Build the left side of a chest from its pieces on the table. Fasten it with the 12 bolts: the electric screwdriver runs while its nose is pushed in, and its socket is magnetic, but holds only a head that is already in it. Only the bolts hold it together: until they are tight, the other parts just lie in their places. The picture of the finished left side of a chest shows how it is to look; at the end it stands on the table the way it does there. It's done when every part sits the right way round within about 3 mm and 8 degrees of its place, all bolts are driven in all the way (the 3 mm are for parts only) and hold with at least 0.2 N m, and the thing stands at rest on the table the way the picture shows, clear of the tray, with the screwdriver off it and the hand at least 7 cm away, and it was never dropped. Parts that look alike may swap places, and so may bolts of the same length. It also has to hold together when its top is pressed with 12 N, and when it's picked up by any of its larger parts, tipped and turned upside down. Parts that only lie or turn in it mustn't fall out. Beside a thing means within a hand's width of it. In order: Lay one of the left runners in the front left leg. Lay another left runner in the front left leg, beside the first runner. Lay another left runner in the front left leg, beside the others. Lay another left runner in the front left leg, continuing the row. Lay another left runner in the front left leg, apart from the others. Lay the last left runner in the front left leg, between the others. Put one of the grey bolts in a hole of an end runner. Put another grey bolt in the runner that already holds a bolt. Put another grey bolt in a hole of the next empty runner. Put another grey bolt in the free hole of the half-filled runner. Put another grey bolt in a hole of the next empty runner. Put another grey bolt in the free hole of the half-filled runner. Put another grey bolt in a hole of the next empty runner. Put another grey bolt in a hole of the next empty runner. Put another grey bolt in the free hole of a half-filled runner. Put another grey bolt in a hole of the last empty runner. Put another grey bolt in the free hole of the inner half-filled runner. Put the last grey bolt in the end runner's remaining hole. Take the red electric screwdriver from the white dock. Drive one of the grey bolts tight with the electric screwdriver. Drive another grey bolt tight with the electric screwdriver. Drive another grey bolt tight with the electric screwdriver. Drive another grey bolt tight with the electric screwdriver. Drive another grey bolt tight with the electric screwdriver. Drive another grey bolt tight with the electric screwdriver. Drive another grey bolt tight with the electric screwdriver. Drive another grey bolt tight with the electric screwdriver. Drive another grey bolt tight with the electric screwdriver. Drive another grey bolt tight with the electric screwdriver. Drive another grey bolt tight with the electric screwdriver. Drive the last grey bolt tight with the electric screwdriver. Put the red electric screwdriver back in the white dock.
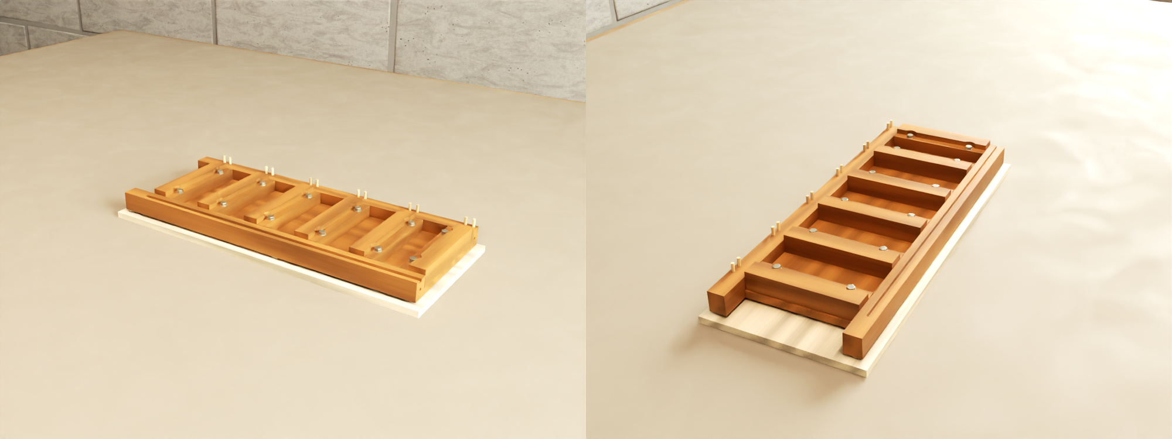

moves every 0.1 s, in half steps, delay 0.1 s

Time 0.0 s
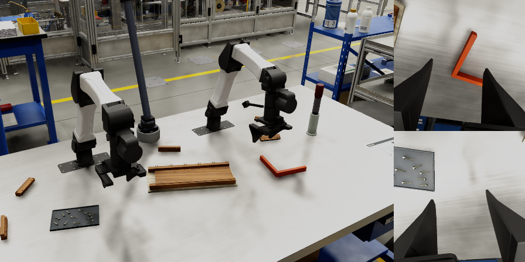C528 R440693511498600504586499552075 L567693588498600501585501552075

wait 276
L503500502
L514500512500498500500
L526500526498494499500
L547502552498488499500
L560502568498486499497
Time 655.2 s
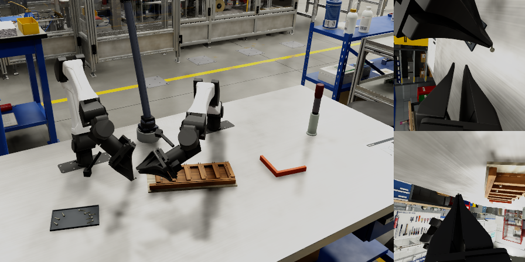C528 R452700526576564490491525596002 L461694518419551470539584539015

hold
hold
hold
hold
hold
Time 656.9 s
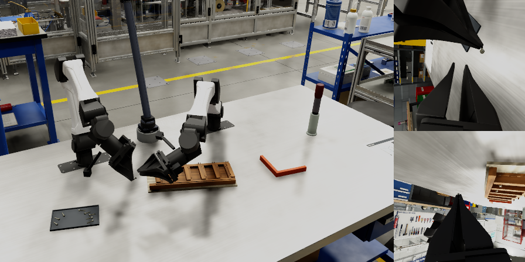C528 R452700526576564490491525596002 L461699518420552472539582541015

hold
hold
hold
hold
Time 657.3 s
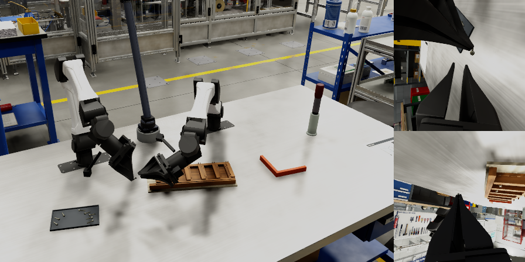C528 R452700526576564490491525596002 L461699518420552472539582541015

hold
hold
hold
hold
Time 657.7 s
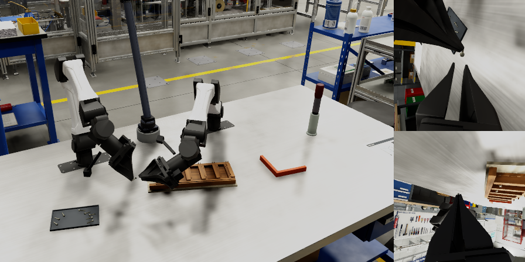C528 R452700526576564490491525596002 L461699518420553472539582541015

hold
hold
hold
hold
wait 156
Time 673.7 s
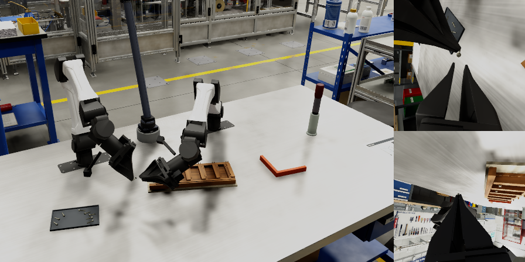C528 R452700526576564491491525596002 L461699518420553472539582542015

hold
hold
hold
hold
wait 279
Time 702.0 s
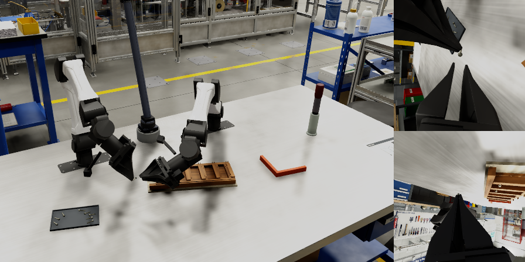C528 R452700526576564491491525596002 L461698518420552472539582541015

hold
hold
hold
hold
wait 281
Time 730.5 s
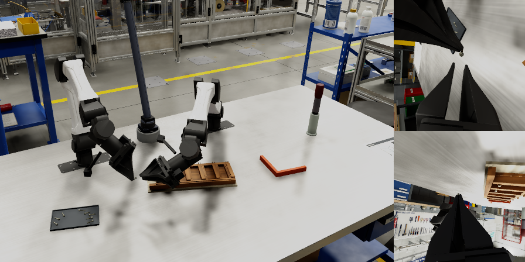C528 R452700526576564491491525596002 L461698518420552472539582541015

hold
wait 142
R500498500500500500500 L505474498
R499498497 L512472500495500502500
R499498497500500500500 L518476505
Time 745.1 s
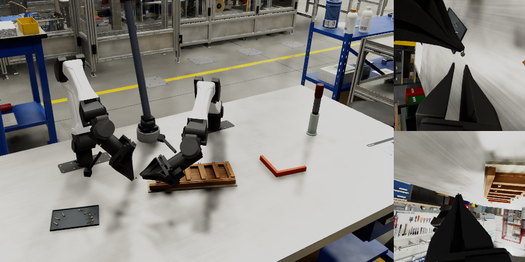C528 R452700526576564491491525597002 L462695518419551470539583539015

R501498498 L526478510
L534478526503504502500
R503496502499502502500 L536480541508506502500
R512496516504504505500 L538482563511510501500
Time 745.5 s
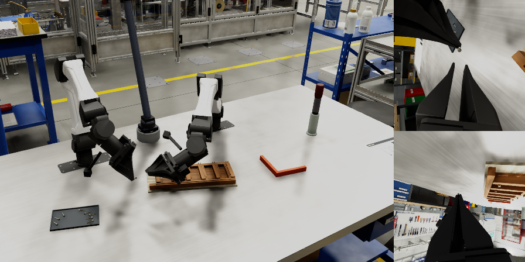C528 R452700526575565491491524597002 L467691522418551472539584539015

R523496533508504509500 L538480579510512503500
R532496557513506514500 L535476589510512506500
R537494576516510520500 L531474596512512507500
R536492591515512522500 L529474599511512509500
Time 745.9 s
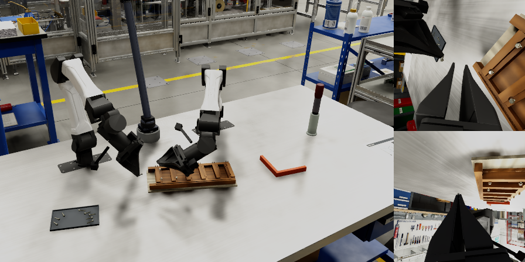C528 R458700537568573494493515599002 L474687538415550481540583539015

R530490593512514523500 L529476599511510509500
R524488596510516519500 L528478601511508509500
R521484597505518516500 L523478598510508510500
R513482599502518513500 L519480593509506512500
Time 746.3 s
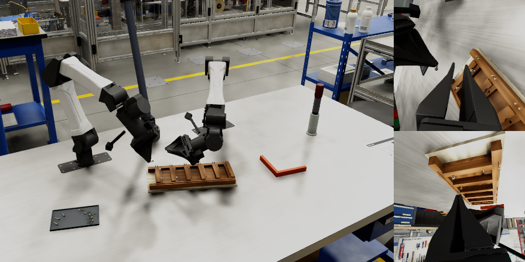C528 R463698556557582493502508600002 L480684557412546489538583541015

R508476601500518509500 L514484586508504511500
R502472595495518504500 L498492565507504508500
R497468590496518500500 L481498547
R496474571495514497500 L479504525
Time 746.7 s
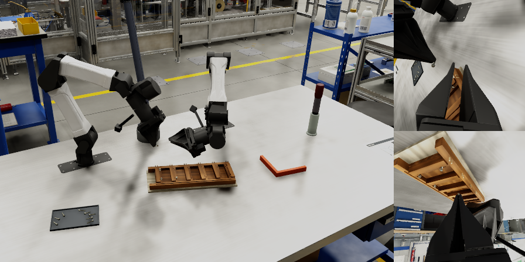C528 R464694575553584485513510599002 L480682569409541493535585541015

R496480548497510496500 L479506513
R497488526497506496500 L486504504
hold
hold
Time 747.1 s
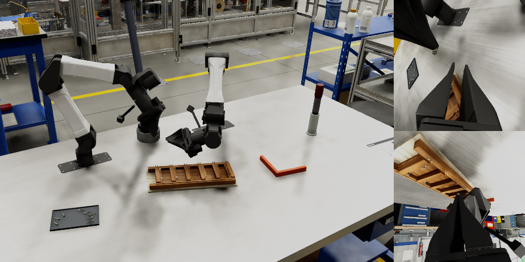C528 R464691582554582481518511598002 L477684572409541494534583544015

L498492495
R500500500500500500500 L500500500500500500500
hold
hold
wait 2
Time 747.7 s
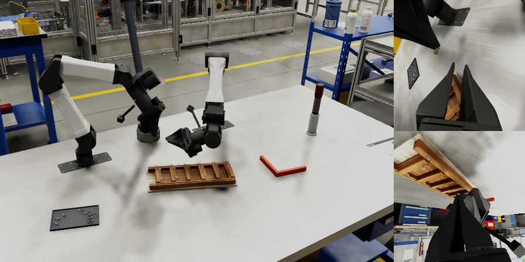C528 R464691582554582481517511598002 L477687574409541496534581547015

hold
hold
hold
hold
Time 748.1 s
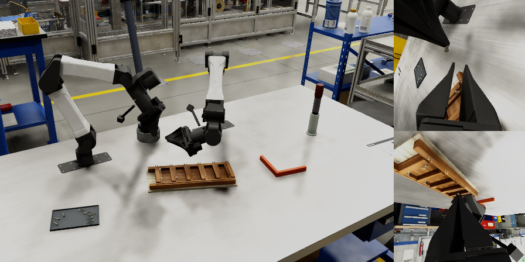C528 R464691582554582481517511598002 L477686574409541495534581547015

hold
hold
hold
hold
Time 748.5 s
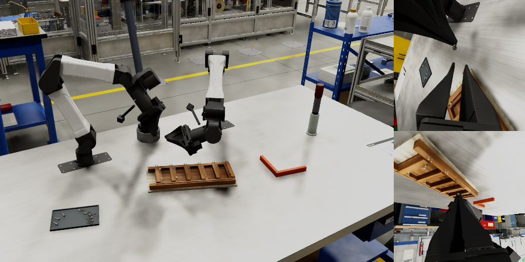C528 R464691582554582481517511598002 L477686574409541495534581547015

hold
hold
hold
hold
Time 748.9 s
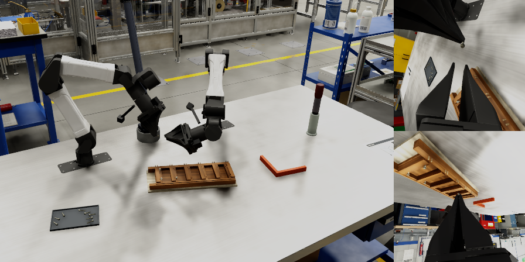C528 R464691582554582481517511598002 L477686574409541495534581547015

hold
hold
hold
hold
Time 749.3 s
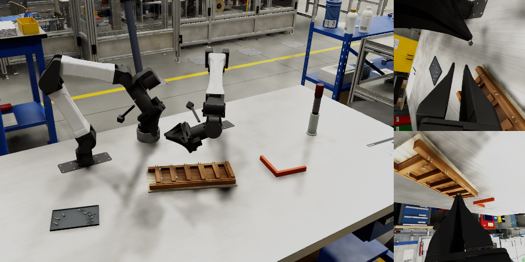C528 R464691582554582481517511598002 L477686573409541495534582546015

hold
hold
hold
hold
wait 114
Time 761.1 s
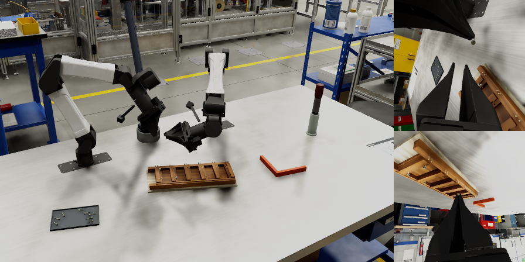C528 R464691582554582481517511598002 L477686573409541495534582546015

hold
hold
hold
hold
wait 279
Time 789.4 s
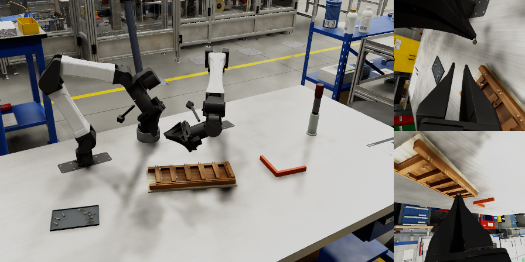C528 R464691582554582481517511598002 L477685572409541495534582545015

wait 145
L497496496497500501500
L491496495494500499500
L484498496
L478504502495500497500
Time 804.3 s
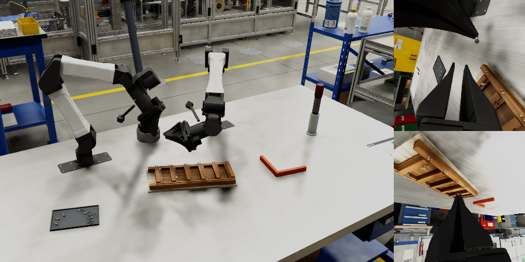C528 R464691582554582481517511598002 L476685572409541493534583543015

L478508506
L483510506497500496500
L489506503
L495502502
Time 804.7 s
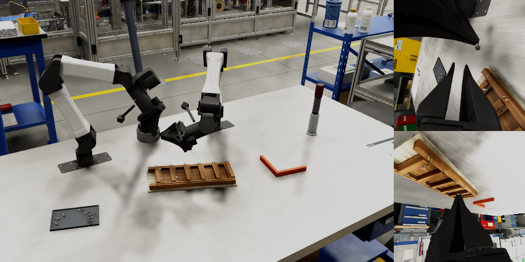C528 R464691582554582481517511598002 L472687572410542493536583542015

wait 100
L499498502498500499500
hold
hold
hold
hold
hold
hold
hold
hold
hold
hold
hold
hold
hold
hold
hold
hold
hold
hold
hold
hold
hold
hold
hold
hold
hold
hold
hold
hold
hold
hold
hold
hold
hold
hold
hold
hold
hold
hold
hold
hold
hold
hold
hold
hold
hold
hold
hold
hold
hold
hold
hold
hold
hold
hold
hold
L502500505
L503500511
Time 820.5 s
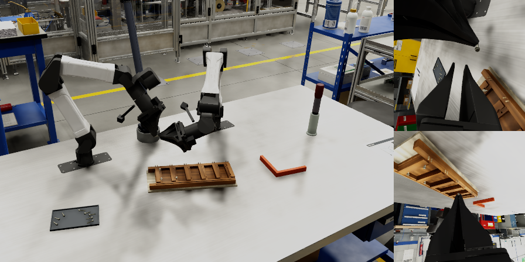C528 R464691582554582481517511598002 L472687573410542493536583542015

L503504520
L505506524500500500500
L506506526501500498500
L507504525
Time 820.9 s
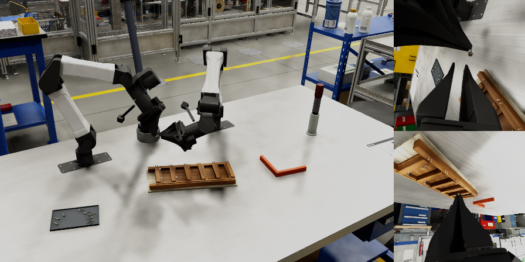C528 R464691582554582481517511598002 L473688577410543494536583543015

L506502517500500500500
L505502512
hold
hold
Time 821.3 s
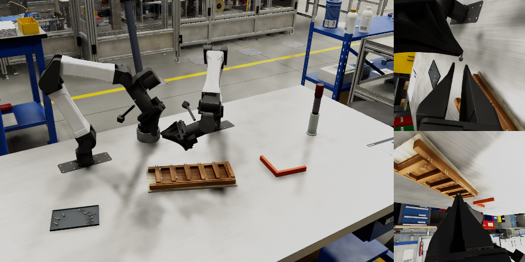C528 R464691582554582481517511598002 L474689580410543494536582544015

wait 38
L496498503500500500500
L492500502
L489502503
L486502504
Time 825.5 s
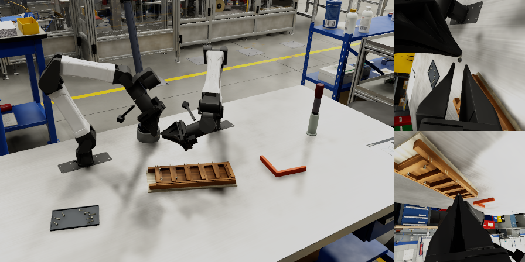C528 R464691582554582481517511598002 L473689580410543494536582544015

L486504504
L487504502
L489504503
L489502503
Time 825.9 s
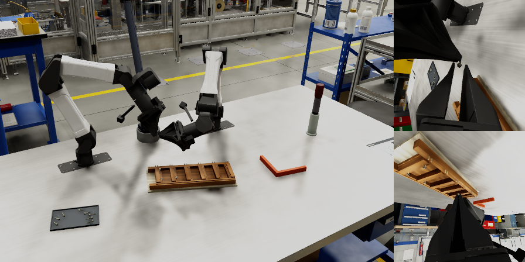C528 R464691582554582481517511598002 L471691580410543494536582544015

L492500502
L495498502
hold
L496496503498502499495
hold
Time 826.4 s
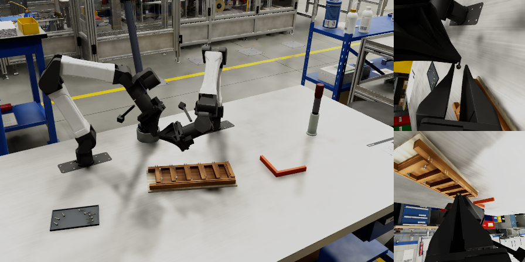C528 R464691582554582481517511598002 L470691580410543494536582544014

L495496502
L495496502500500500500
L497496501500500500497
hold
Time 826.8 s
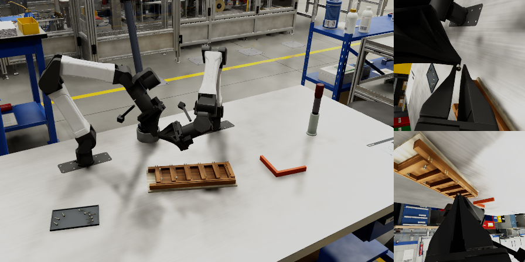C528 R464691582554582481517511598002 L470691581410543494537582545006

L497498501498500499497
hold
hold
L500498500498500499504
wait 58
L498498499
R500500500500500500506 L498498499500500500500
hold
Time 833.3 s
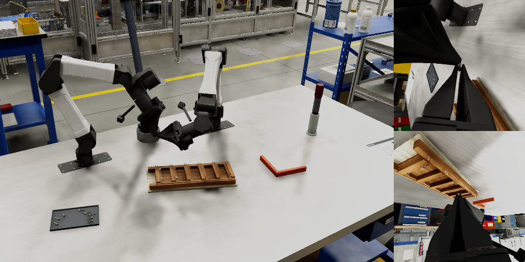C528 R463691582554582481517511598002 L470691581410544494537582545006

R500500500500500500508 L498500499
R500498500
R499494502
R495486502 L497502496499500497500
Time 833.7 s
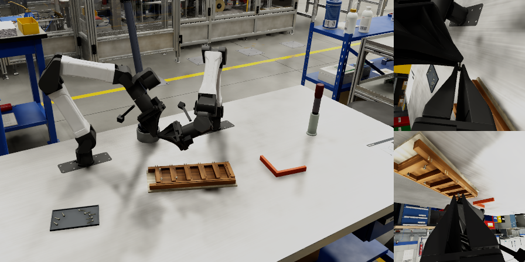C528 R463691582554582481517511598009 L470691581410543494537582545006

R490478501 L497506494499500493500
R489478487499506502500 L498508492
R489484466500510504505
R492498441501516510500
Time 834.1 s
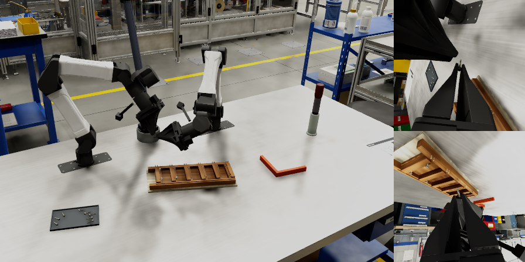C528 R462688580552583480519512597011 L470692580411546494539581544006

R494510416502520513497 L499504502499502497500
R492518404502524513500 L499516490495502484500
R488520399505524512500 L498534476491504467500
R483518396506524510500 L505548464486506448500
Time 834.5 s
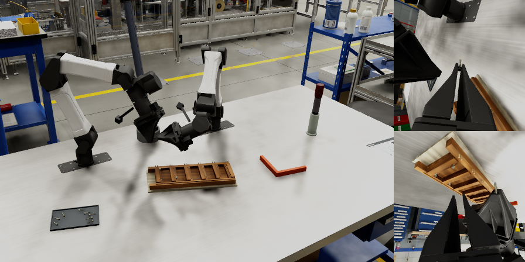C528 R460691564542587474533512594011 L469693578415552493544579543006

R476518397506522510500 L515554460483510436500
R465520400507522508500 L530550464483514428500
R461522402508522507500 L539544471486518428500
R452522406509522505500 L549532477487520429500
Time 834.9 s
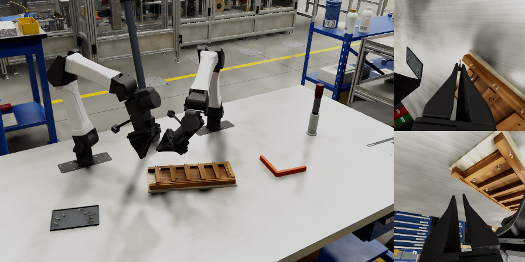C528 R454695544531591472547511588011 L473703570444582489577557530006

R447522411510522503500 L555520480487524429500
R438522415508522502500 L556506481489526430500
R434522417509520500500 L555496483491524435500
R429522423509520500500 L546498487494520449500
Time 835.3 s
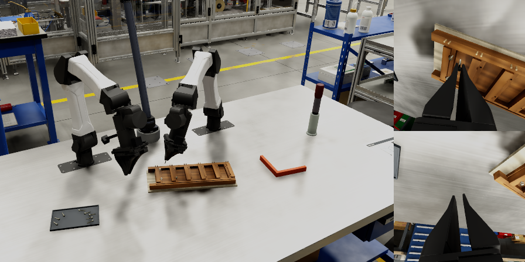C528 R443700527524594474560508580011 L484706565486598486598516513006

R422520426508520498500 L534506492497516464500
R418518433506520497500 L519514495500508479500
R414518437506520497500 L506516497500504491500
R410520444506520497500 L501512498
